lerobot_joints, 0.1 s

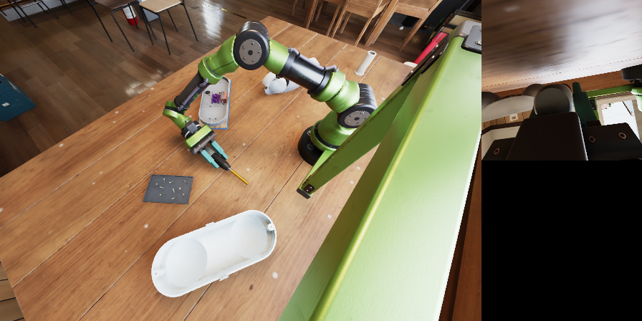R joints -28 62 10 73 -17 122 -12, 245 297 37, -88 2 -47, -3 -100 1, 34. Camera 21 451 527, 30 -36 -88, -77 -64 0
{"j1.pos": -28.1, "j2.pos": 62.0, "j3.pos": 9.5, "j4.pos": 73.1, "j5.pos": -17.1, "j6.pos": 121.5, "j7.pos": -12.5, "grip.pos": 37}

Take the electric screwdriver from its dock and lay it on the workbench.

{"j1.pos": -28.4, "j2.pos": 64.3, "j3.pos": 9.9, "j4.pos": 70.8, "j5.pos": -18.0, "j6.pos": 122.2, "j7.pos": -13.2, "grip.pos": 1}
